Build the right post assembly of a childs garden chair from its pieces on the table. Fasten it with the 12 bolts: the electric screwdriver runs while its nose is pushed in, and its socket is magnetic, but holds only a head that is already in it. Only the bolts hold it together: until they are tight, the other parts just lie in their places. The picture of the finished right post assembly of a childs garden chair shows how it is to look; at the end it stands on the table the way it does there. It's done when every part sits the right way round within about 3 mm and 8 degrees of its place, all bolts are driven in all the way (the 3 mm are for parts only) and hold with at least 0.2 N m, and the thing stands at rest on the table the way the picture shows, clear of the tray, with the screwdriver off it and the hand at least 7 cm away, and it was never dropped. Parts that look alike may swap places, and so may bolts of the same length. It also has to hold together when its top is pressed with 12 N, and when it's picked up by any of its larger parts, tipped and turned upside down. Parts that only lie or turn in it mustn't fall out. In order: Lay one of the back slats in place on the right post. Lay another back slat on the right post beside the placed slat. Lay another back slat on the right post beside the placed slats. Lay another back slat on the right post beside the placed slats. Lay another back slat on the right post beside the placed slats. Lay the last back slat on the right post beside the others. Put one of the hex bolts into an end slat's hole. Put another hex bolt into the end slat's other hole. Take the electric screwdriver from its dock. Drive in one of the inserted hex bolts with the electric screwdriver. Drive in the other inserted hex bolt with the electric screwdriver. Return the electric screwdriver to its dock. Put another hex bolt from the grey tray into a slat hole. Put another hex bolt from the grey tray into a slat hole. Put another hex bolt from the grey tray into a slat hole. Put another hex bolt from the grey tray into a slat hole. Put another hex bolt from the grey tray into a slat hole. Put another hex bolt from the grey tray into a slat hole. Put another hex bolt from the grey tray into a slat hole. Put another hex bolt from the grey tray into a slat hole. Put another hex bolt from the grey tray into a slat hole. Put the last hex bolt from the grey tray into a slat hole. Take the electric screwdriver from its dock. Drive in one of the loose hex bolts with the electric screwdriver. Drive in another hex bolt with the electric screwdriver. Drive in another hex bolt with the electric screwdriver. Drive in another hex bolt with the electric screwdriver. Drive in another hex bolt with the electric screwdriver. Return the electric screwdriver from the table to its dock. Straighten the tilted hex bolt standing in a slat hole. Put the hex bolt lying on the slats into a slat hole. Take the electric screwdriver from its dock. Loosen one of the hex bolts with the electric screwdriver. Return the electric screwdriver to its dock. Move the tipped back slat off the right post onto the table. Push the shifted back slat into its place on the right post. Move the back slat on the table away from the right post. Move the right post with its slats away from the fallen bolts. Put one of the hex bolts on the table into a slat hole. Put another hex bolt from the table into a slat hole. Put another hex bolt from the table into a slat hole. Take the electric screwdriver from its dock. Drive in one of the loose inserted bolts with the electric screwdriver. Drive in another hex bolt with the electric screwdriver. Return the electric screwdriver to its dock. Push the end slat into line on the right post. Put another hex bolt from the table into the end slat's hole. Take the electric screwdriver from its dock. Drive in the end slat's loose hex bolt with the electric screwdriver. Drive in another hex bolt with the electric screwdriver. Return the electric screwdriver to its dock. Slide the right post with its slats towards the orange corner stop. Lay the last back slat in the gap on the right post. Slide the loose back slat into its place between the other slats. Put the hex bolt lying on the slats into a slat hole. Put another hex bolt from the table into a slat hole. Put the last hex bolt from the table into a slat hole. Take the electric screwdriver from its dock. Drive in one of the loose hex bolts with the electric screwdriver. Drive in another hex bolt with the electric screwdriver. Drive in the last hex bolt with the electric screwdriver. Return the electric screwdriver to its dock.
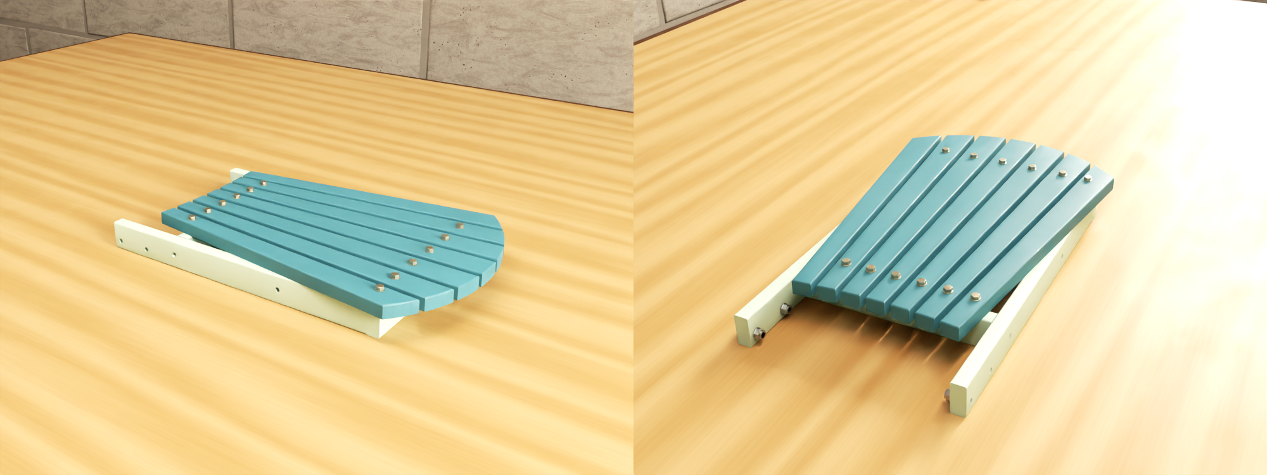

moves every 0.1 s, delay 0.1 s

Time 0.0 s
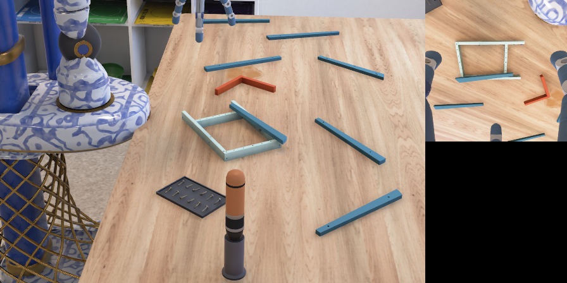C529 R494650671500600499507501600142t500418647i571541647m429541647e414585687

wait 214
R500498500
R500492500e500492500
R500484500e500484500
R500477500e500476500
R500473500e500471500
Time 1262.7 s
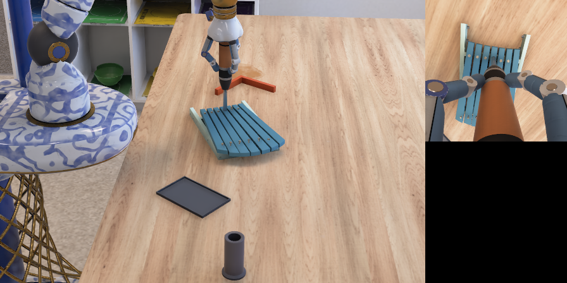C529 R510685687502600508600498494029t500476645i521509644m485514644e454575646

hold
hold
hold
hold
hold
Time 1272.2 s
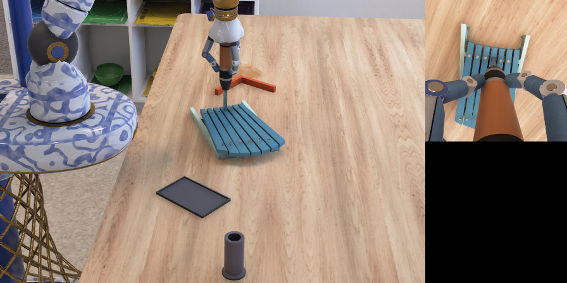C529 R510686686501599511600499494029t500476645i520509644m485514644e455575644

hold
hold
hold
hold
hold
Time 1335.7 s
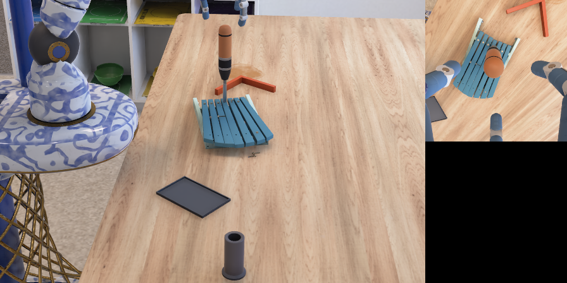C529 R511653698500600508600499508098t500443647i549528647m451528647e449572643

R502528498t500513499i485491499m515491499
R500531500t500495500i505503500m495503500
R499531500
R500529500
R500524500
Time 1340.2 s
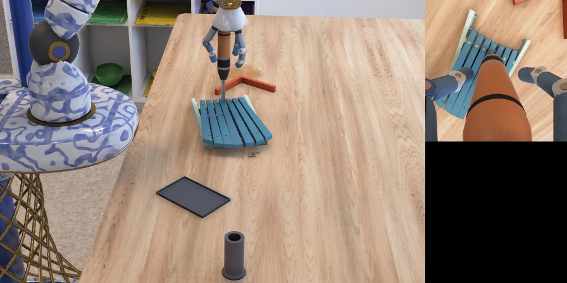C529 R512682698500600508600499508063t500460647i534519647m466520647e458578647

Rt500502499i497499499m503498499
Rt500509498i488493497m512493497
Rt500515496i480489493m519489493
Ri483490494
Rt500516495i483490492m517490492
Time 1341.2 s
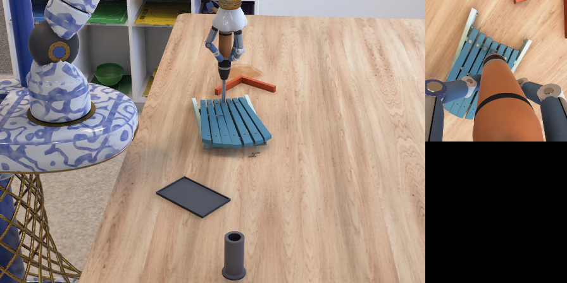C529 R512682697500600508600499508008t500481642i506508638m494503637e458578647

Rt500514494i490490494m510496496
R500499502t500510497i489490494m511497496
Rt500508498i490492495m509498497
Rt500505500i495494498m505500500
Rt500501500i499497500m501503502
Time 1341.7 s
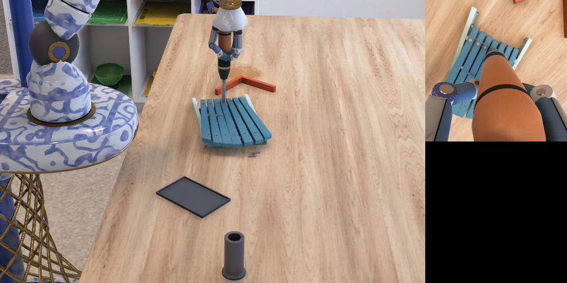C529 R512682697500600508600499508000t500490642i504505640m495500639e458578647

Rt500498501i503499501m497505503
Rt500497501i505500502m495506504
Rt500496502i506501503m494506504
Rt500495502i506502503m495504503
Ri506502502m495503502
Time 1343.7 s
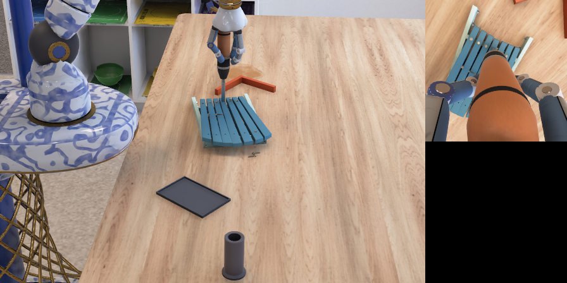C529 R512682697500600508600499508024t500478647i516511646m484509646e458578647

hold
hold
hold
Rt500504499i498496500m502499501
Rt500502499i500497500m499501501
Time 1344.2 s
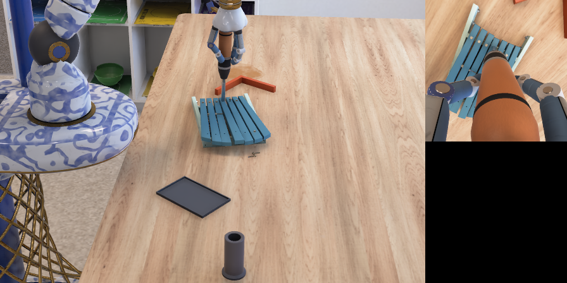C529 R512682697500600508600499508025t500478647i517513647m484509646e458578647

hold
hold
hold
hold
hold
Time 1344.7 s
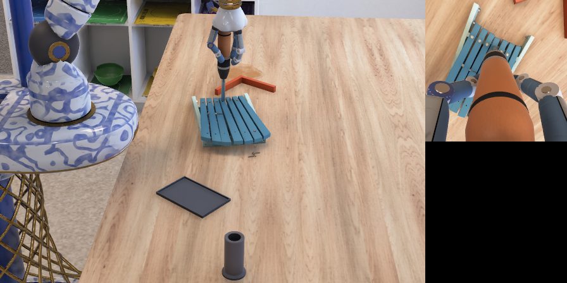C529 R512682697500600508600499508025t500479647i517512647m483510647e458578647

hold
hold
hold
hold
hold
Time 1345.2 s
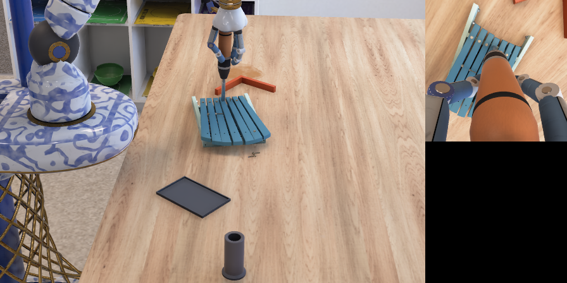C529 R512682697500600508600499508024t500479647i516511647m483510647e458578647

hold
hold
hold
hold
hold
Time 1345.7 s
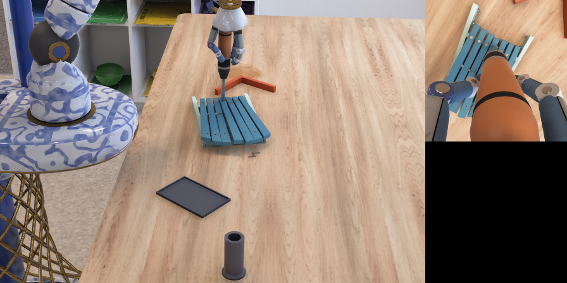C529 R512682697500600508600499508025t500479647i516512647m483510647e458578647

hold
hold
hold
hold
hold
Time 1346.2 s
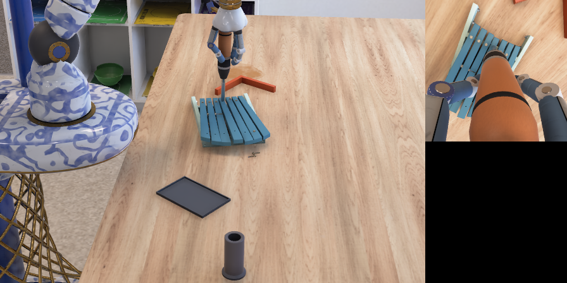C529 R512682697500600508600499508024t500479647i516511647m483510647e458578647

hold
hold
hold
hold
hold
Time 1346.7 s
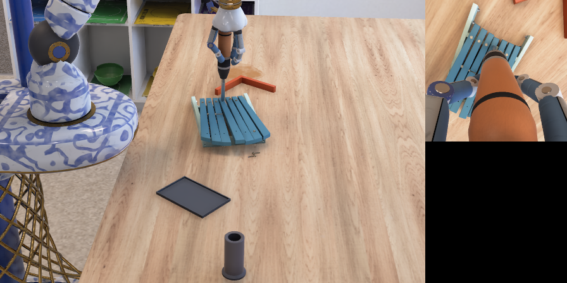C529 R512682697500600508600499508024t500479647i516511647m483510647e458578647

hold
hold
hold
hold
hold
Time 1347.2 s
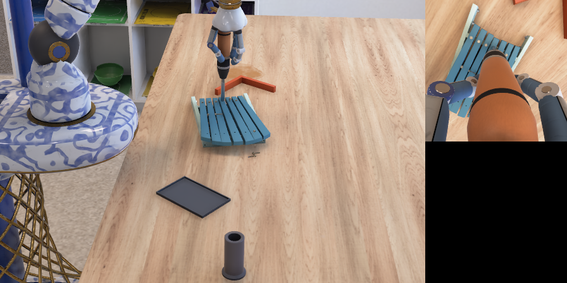C529 R512682697500600508600499508025t500479647i516511647m483510647e458578647

hold
hold
hold
hold
hold
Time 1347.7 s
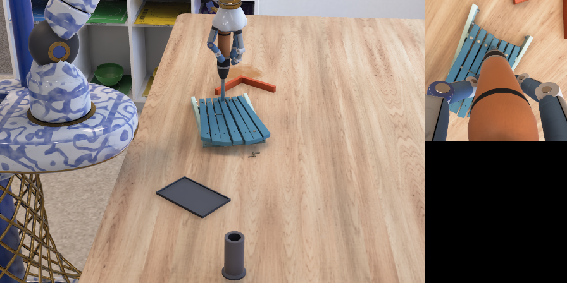C529 R512682697500600508600499508024t500479647i517511647m483510647e458578647

hold
hold
hold
hold
hold
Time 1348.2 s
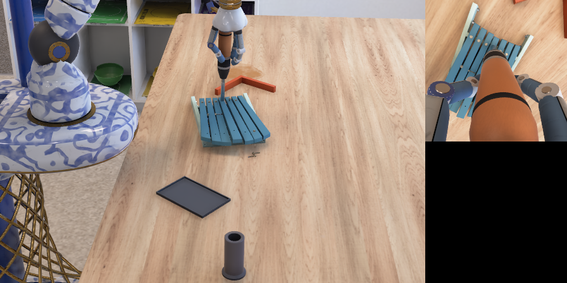C529 R512682697500600508600499508024t500479647i516511647m483510647e458578647

hold
hold
hold
hold
hold
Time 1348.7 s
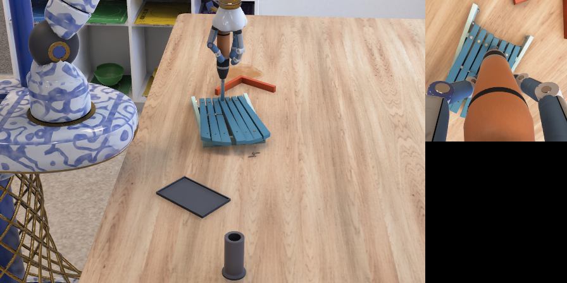C529 R512682697500600508600499508024t500479647i517510647m483510647e458578647

hold
hold
hold
hold
hold
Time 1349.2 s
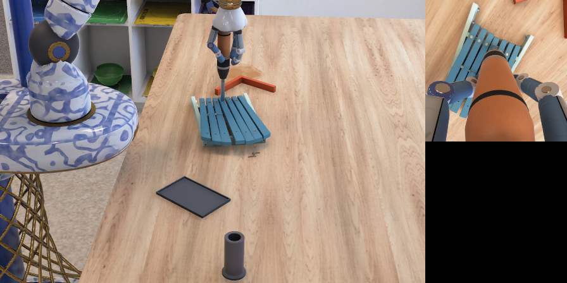C529 R512682697500600508600499508024t500479647i517510647m483510647e458578647

hold
hold
hold
hold
hold
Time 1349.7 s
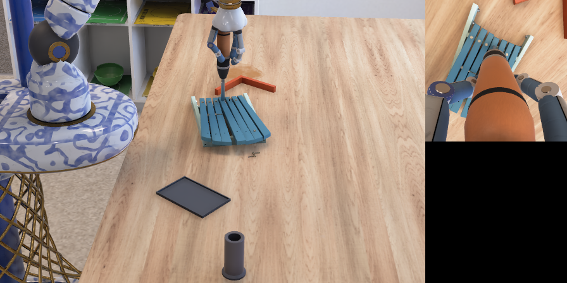C529 R512682697500600508600499508024t500479647i517510647m483510647e458578647

hold
hold
hold
hold
hold
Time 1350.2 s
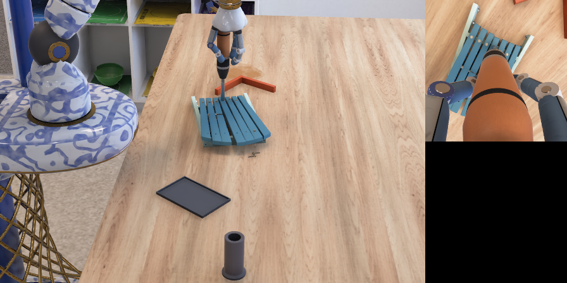C529 R512682697500600508600499508024t500479647i517510647m483510647e458578647

Rt500501500i501501500
hold
hold
hold
Rt500501499
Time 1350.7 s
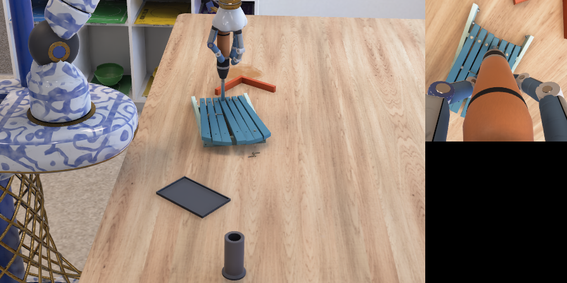C529 R512682697500600508600499509025t500479647i518510647m483510647e458578647

hold
hold
hold
hold
hold
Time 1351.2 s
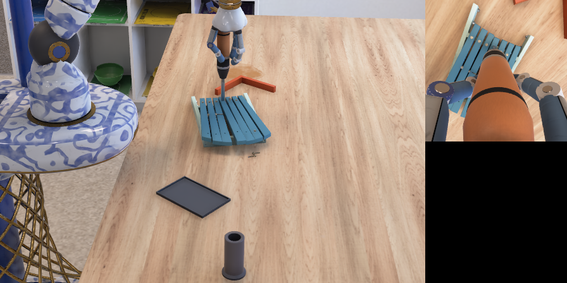C529 R512682697500600508600499508025t500479646i518511647m483510647e458578647

hold
hold
hold
hold
hold
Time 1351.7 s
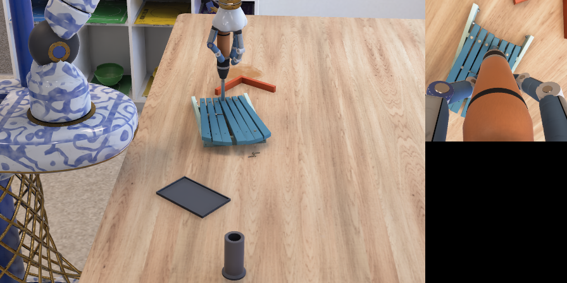C529 R512682697500600508600499508025t500479646i518511647m483510647e458578647

hold
hold
Rt500502500
hold
hold
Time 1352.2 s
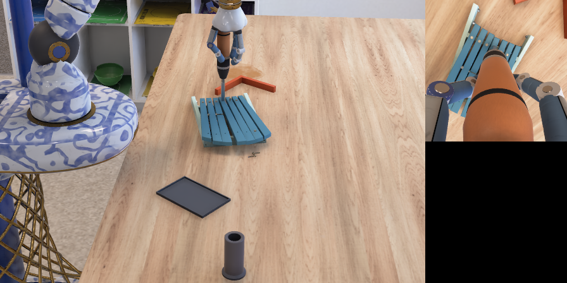C529 R512682697500600508600499509025t500479647i518511647m483510647e458578647

hold
hold
hold
Ri500499500
hold
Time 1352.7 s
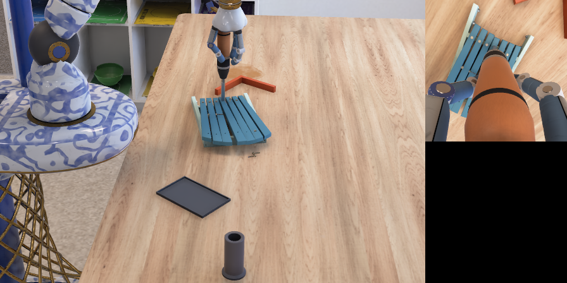C529 R512682697500600508600499509025t500480647i518511647m483510647e458578647

hold
Rt500501499
hold
hold
hold
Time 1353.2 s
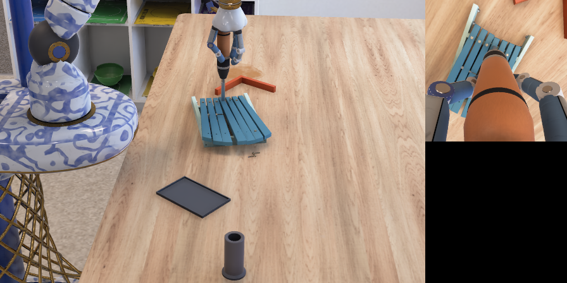C529 R512682697500600508600499508025t500479646i518510647m483510647e458578647

hold
hold
hold
hold
Rt500501500
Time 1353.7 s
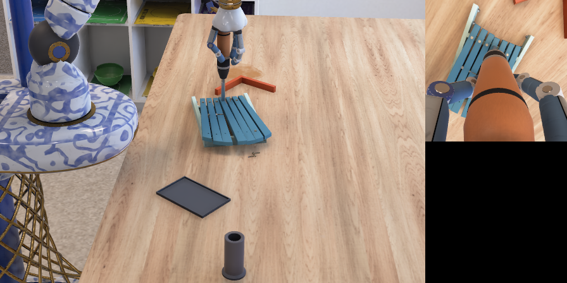C529 R512682697500600508600499508025t500480646i518510647m483510647e458578647

hold
hold
hold
hold
hold
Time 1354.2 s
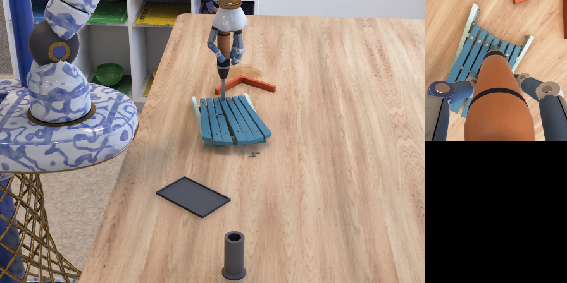C529 R512682697500600508600499508025t500480647i518510647m483510647e458578647

hold
hold
hold
hold
hold
